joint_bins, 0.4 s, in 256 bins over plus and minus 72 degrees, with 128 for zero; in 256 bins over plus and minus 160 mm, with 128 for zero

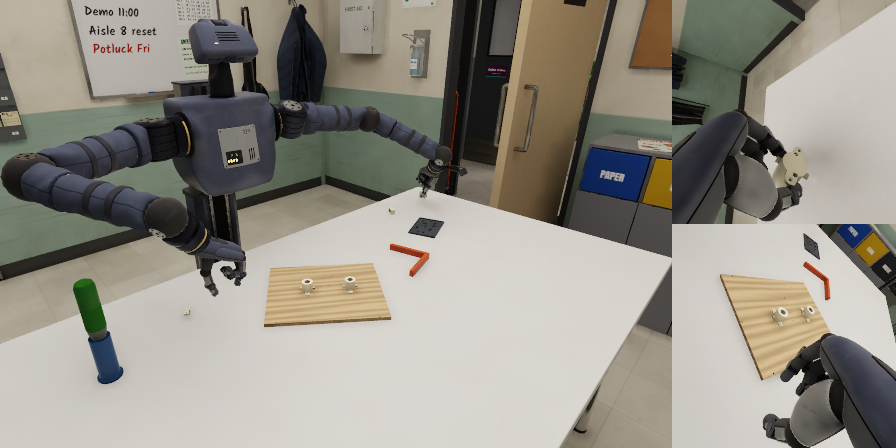R joints 89 67 -97 99 122 -64 -69, 472 -271 143, 1 0 -100, -1 100 0, 24, tips 15 19 124, 15 74 125, 6 43 74, -10 40 66, -21 39 60. L joints 65 81 -93 55 69 -90 94, 265 757 47, -31 -21 -93, 55 -83 1, 13, tips 15 -28 124, 15 -67 125, 7 -45 62, -10 -42 56, -22 -42 51. Torso joints 650. Camera 1186 -616 624, -66 63 -41, 69 73 0

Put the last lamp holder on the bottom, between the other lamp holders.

129 123 130 135 118 124 114 68 128 128 128 128 129 128 128 128 128 128 128 128 128 128 128 131 134 134 148 132 120 136 0 128 128 128 128 128 128 128 128 128 128 128 128 128 128 128 128
